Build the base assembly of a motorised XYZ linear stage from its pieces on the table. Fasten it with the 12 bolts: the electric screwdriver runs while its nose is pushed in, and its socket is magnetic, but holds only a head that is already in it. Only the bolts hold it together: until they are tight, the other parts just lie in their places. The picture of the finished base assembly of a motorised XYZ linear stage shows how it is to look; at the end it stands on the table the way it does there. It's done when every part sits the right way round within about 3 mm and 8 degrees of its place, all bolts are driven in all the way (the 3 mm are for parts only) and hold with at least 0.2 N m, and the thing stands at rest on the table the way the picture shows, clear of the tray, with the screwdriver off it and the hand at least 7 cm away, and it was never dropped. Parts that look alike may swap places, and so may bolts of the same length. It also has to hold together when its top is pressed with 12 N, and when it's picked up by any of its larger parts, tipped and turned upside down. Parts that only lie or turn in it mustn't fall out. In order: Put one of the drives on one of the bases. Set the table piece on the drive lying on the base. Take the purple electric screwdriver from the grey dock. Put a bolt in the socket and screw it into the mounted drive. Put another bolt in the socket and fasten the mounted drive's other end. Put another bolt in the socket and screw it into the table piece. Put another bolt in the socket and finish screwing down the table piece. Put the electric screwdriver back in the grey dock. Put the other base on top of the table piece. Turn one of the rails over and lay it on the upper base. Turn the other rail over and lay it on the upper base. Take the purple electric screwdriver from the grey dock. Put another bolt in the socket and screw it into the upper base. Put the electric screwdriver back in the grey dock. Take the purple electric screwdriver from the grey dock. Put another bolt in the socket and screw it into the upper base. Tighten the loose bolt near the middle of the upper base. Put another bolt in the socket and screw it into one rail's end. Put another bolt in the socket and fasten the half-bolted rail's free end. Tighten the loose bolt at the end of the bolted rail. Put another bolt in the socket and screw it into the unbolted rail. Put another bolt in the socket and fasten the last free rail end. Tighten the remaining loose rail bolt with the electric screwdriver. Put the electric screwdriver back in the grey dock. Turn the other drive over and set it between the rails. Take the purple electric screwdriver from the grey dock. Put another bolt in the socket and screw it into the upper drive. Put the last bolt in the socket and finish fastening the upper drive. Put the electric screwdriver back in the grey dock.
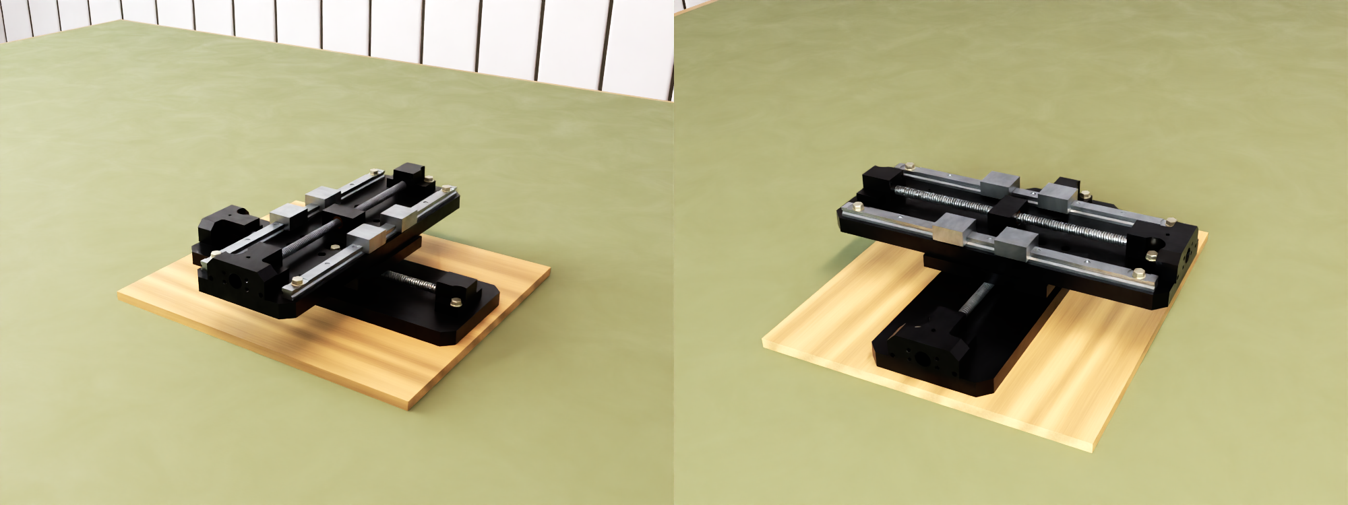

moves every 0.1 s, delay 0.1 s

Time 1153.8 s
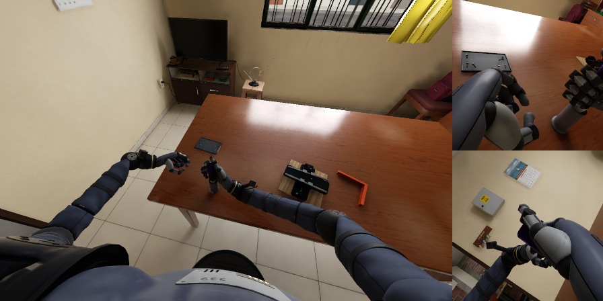C550 R472631328409469472476483596000t566596578i522560592m505563597r488558592l470554579e574614276 L452646344575557467460500408003t518466606i518440608m506457574r490460566l479461559e388609262 E509550

Ri502529511m500520514r499519514l498514511
Ri502528509m500519512
Ri501515506m500513506r499513506
Rt500501499i499497502l500503502
Ri499490501l500501501
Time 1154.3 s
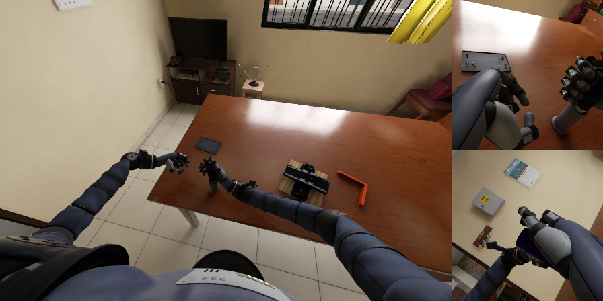C550 R472631328409469472476483596000t564595581i524591605m505583611r487577605l468568590e574614276 L452646344575557467460500408003t518466606i518440608m506457574r490460566l479461559e388609262 E509550

hold
hold
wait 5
R501500501
R504501506
R507502511
